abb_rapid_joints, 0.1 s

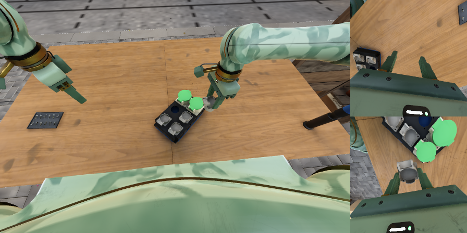R joints 100 48 -99 124 120 -97 5, 388 -176 189, -6 5 -100, 99 16 -5, 46. L joints 111 67 -98 121 132 -110 44, 411 301 256, 0 0 -100, 72 70 0, 59. Torso joints 312. Base. Camera 139 -6 567, 45 -4 -89, -9 -100 0
T_ROB_R: MoveAbsJ [100.4,48.1,-99.4,123.6,120.2,-96.8,5.4], vmax, fine, tool0;
T_ROB_R: g_MoveTo 45.6;
T_ROB_L: MoveAbsJ [110.6,66.8,-98.0,121.2,131.7,-110.3,44.1], vmax, fine, tool0;
T_ROB_L: g_MoveTo 58.6;
Set_torso [311.7];
Set_base [0.0,0.0,0.0];

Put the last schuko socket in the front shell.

T_ROB_R: MoveAbsJ [98.6,38.8,-97.5,116.5,120.1,-96.5,-0.2], vmax, fine, tool0;
T_ROB_R: g_MoveTo 35.5;
T_ROB_L: MoveAbsJ [110.5,66.8,-97.9,121.2,131.7,-110.2,44.0], vmax, fine, tool0;
